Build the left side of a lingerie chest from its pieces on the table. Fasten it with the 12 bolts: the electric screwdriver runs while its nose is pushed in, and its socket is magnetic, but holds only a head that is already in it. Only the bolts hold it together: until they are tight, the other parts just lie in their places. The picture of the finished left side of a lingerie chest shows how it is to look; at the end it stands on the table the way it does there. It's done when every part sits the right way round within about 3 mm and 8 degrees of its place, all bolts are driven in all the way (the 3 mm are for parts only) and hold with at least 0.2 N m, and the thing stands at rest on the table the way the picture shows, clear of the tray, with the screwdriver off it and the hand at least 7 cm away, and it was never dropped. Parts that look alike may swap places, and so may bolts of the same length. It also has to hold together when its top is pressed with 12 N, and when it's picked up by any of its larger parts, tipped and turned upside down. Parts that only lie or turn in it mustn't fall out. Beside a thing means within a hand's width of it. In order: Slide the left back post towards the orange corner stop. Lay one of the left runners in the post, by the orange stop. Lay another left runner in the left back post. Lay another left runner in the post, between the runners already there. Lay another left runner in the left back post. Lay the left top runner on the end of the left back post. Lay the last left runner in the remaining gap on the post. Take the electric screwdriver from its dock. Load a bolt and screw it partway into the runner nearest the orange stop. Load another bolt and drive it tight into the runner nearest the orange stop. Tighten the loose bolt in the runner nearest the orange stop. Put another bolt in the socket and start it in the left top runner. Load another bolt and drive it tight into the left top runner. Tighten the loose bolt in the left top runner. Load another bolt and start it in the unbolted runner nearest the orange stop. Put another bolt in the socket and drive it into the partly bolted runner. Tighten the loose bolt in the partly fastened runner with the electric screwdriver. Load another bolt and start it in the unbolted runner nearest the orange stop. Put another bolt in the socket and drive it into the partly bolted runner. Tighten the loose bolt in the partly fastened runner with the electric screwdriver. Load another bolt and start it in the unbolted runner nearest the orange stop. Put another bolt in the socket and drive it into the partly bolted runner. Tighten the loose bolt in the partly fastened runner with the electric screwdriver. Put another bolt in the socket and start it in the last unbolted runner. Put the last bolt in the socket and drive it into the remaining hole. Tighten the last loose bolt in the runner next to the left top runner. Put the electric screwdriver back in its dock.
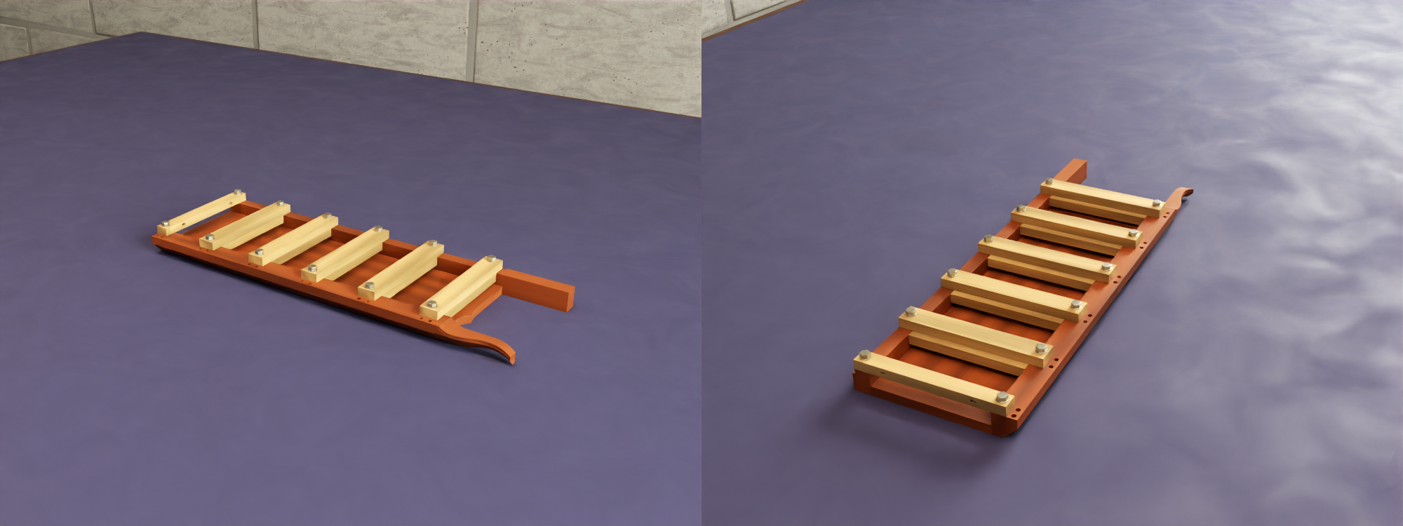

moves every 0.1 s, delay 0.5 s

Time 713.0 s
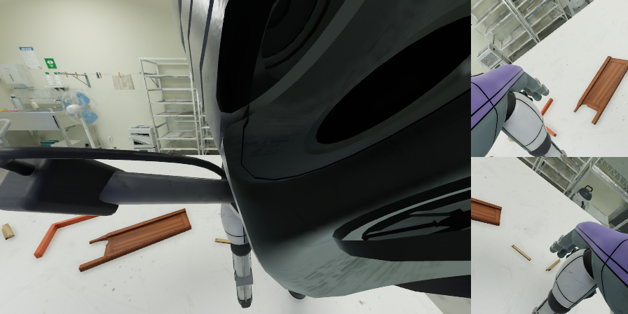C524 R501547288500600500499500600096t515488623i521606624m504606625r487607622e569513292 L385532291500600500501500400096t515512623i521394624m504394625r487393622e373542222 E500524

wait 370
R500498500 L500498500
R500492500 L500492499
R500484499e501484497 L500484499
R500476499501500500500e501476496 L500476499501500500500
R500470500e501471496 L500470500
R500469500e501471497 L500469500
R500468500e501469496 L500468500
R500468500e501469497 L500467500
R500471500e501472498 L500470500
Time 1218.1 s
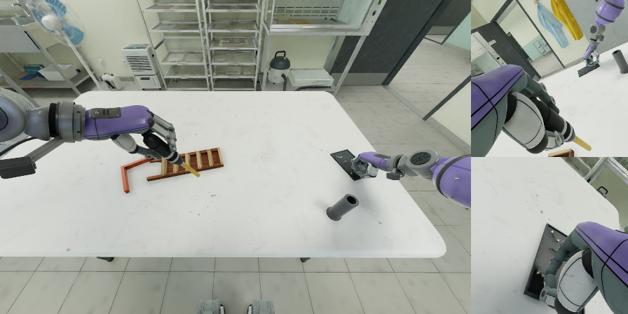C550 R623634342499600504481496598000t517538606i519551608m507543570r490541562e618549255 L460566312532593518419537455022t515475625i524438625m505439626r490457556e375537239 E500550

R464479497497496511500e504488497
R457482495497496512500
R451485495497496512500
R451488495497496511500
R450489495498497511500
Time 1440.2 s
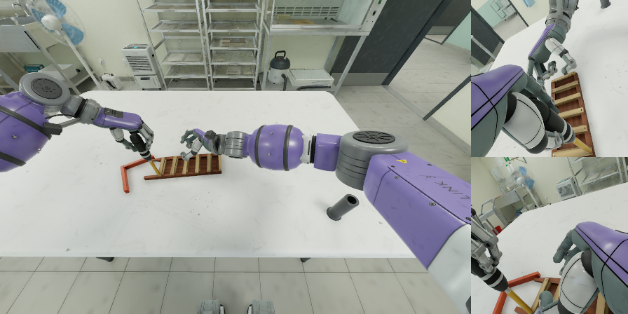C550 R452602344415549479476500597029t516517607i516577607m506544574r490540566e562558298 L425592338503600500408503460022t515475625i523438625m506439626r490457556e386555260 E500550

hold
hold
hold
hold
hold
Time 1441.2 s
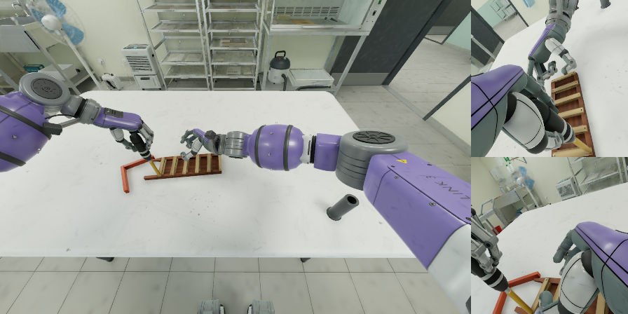C550 R452602344415549479476500597029t516517607i516577607m506544574r490540566e562558298 L425592338503600500408503460022t515476625i523438625m506439626r490457556e386555260 E500550

R464503492499500500500e470507499
R461501491
R463501492
R468501493
R473500493
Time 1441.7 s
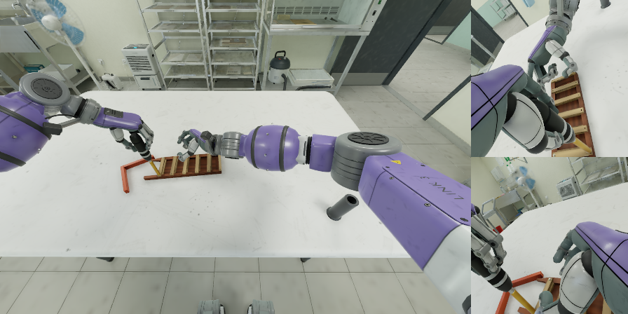C550 R446602343415549479476500597029t516517607i516577607m506544574r490540566e556560298 L424592338503600500408503460022t515476625i523438625m506439626r490457556e386555260 E500550

R484499496
hold
hold
hold
hold
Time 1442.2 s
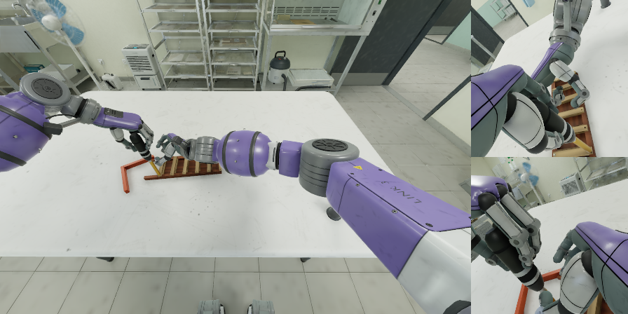C550 R428603339415548478476501597029t516517607i516577607m506544574r490540566e541563296 L425592339503600500408503460022t515476625i523438625m506439626r490457556e386555261 E500550

R498500500t500503500i500497501
R494500499i500498500
R491499498t501510498i501491498m500500497r500501498
R493499498t502517495i503484494r500500497
R497499500t502518494i503483493m500500497r500500497
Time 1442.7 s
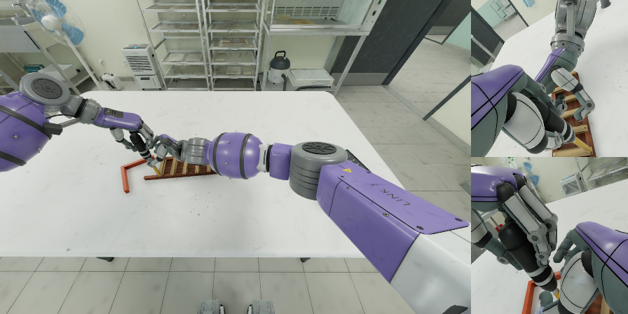C550 R425603338415548479476501597029t516517607i516577607m506544574r490540566e539564296 L425592339503600500408503460022t515476625i523438625m506439626r490457556e386555261 E500550

Rt500494501i499505502m500500502r500500502
Rt500495501i500499501 L501501500
Rt500504499i501492498m499500500r500501500
Rt501516495i503482493m500500497r500500497
Rt501518494i503482492r500500497
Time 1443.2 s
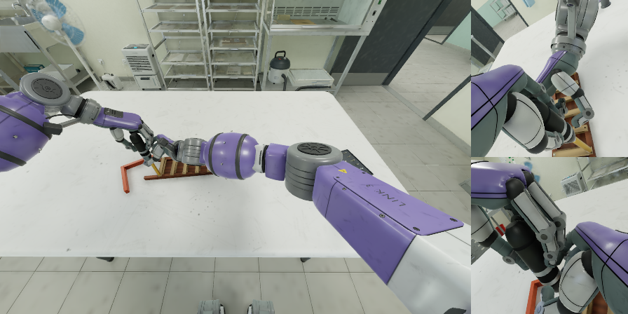C550 R423602338415548478476501597015t517526605i517568605m506544572r490541564e537564296 L425592339503600500408503460022t515476625i523438625m506439626r490457556e386555261 E500550

R500500500t502519493i504480491m500500497r500500497 L500499500
Rt502519492m500500497r500500497
Rt502520491i504480490m500500497 Lt503477493i499510496
Rm500500497r500500497
Rm500500497r500501497
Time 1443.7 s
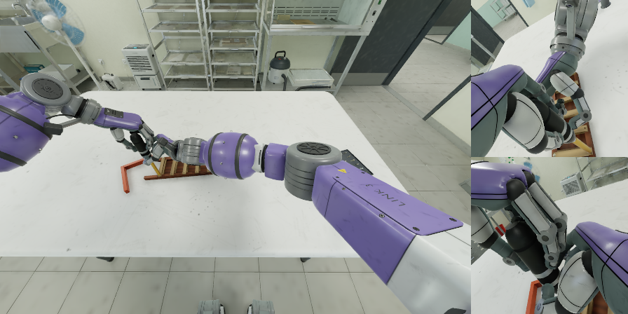C550 R423602338415548479476501597015t517525606i517567606m506544571r490541563e537563296 L425592339503600500408503460022t514476625i523438625m506439626r490457556e386555261 E500550

Rm500500497
Rm500500497r500501498
Rm500501498r500501498
Ri504480489
Rm500501499r500501499
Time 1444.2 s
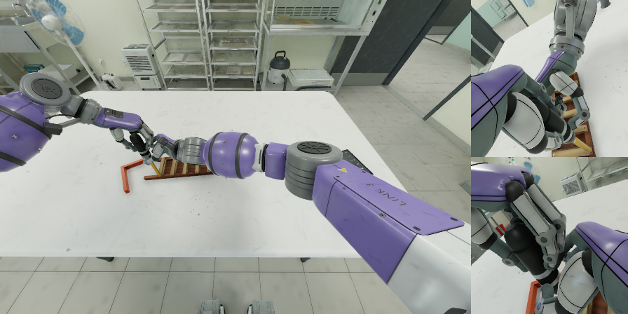C550 R423602338415548479476501597014t517526607i518566608m506544567r490541559e537563296 L425592338503600500408503460022t514476625i524438625m506439626r490457556e386555260 E500550

hold
hold
hold
hold
hold
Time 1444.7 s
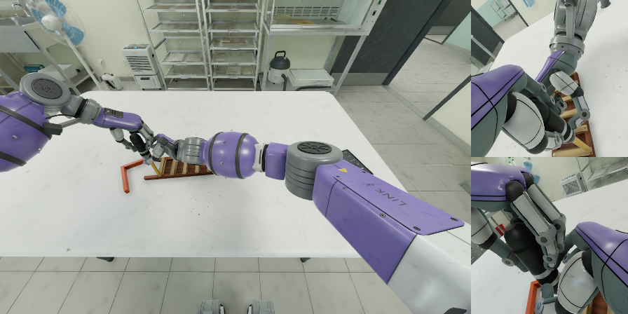C550 R423602338415548479476501597015t517526607i517566608m506544563r490542556e537563296 L425592338503600500408503460022t514476625i524438625m506439626r490457556e386555260 E500550

hold
hold
hold
Lt504477494
hold
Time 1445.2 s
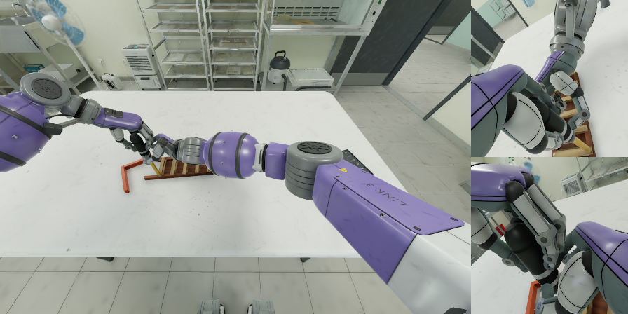C550 R423602338415548479476501597015t517526607i517566608m506545563r490543556e537563296 L425592338503600500408503460022t514476625i524438625m506439626r490457556e386555260 E500550

Lm500511495
L500500500i498510497
hold
Lt503477493
hold
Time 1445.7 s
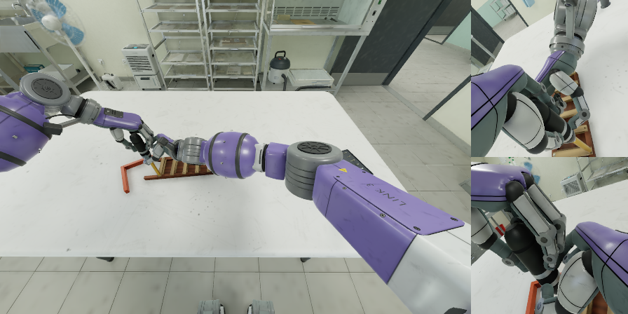C550 R423602338415548479476501597015t517526607i517566608m506545563r490543556e537563296 L425592338503600500408503460022t515476625i524438625m506439626r490457556e386555260 E500550

hold
hold
hold
hold
hold
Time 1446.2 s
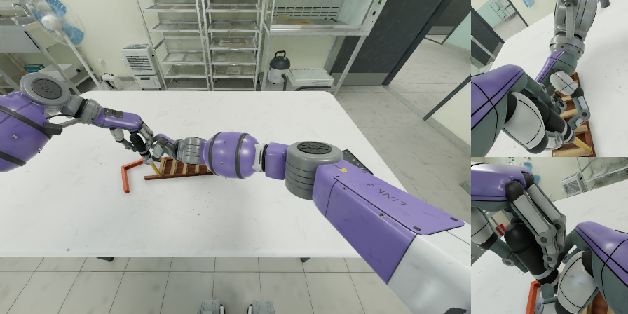C550 R423602338415548479476501597015t517526607i517566608m506545563r490543556e537563296 L425592338503600500408503460022t515476625i523438625m506439626r490457556e386555261 E500550

hold
Lt504477493
hold
hold
R499503500 L501501501
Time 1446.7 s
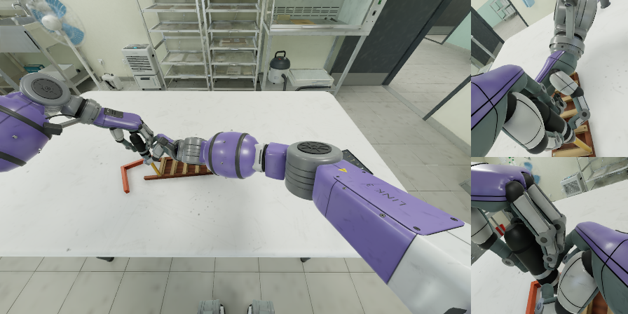C550 R423602338415548478476501597015t517526607i517566608m506545563r490543556e537563296 L425592338503600500408503460022t515476625i523438625m506439626r490457556e386555260 E500550

R499507499 L501502501
R499510499 L501504501
R498512499 L501504501
R498511499 L501503501
Li499509497m500510496
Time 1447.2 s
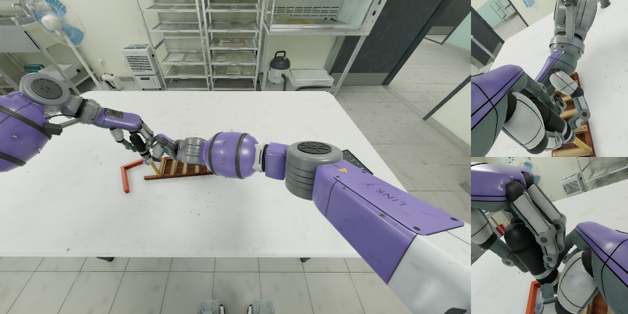C550 R423602338415548478476501597015t517526607i518566608m506545563r490543556e537563296 L425592338503600500408503460022t515476625i523438625m506439626r490457556e386555261 E500550

R499511500 L500502501m500509496
L500502501
hold
hold
R499511500 L500502501m499510496
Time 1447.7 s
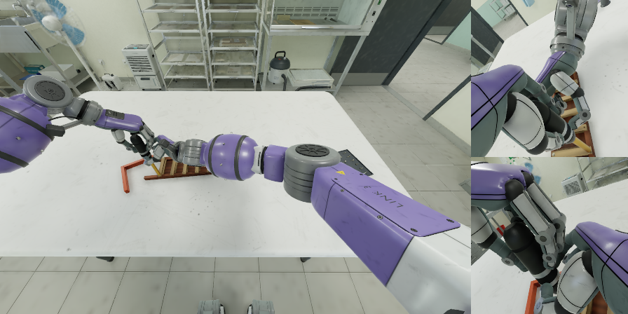C550 R423603338415548479475500597015t518526607i518566607m506545563r490543556e536565295 L425593339503600500408503460022t515477625i523439625m506440625r490457556e386555261 E500550

hold
R499511499
hold
L500502501t505476493
hold
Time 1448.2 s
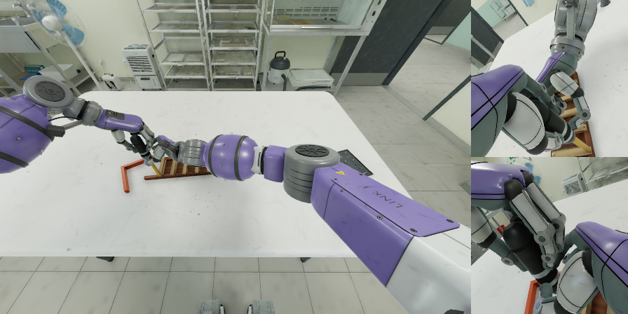C550 R423604339415548478475500597015t519525607i518566607m506545563r490543556e536565295 L424593339503600500408503460022t515476624i524439625m507439625r490457556e386555261 E500550

hold
hold
hold
hold
R499506501 L501500500t498476494m500507497
